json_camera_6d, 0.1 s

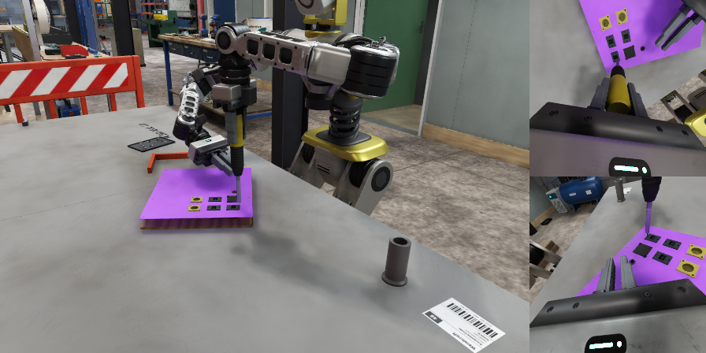R -89 -18 1085, 69 60 -41, -66 29 -69, 11. L -64 -92 914, 0 92 39, 46 -35 82, 30. Base. Camera 485, 0 -92 -39
{"right": {"position": [-0.089, -0.018, 1.085], "rotation": [0.290, -0.750, -0.595, -0.665, 0.289, -0.689], "gripper": 0.011}, "left": {"position": [-0.064, -0.092, 0.914], "rotation": [-0.890, -0.180, 0.420, 0.457, -0.351, 0.817], "gripper": 0.030}, "base": [0.000, 0.000, 0.000]}

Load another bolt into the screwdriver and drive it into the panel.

{"right": {"position": [-0.098, -0.021, 1.096], "rotation": [0.329, -0.739, -0.589, -0.661, 0.265, -0.702], "gripper": 0.020}, "left": {"position": [-0.064, -0.092, 0.913], "rotation": [-0.890, -0.179, 0.420, 0.457, -0.351, 0.817], "gripper": 0.020}, "base": [0.000, 0.000, 0.000]}
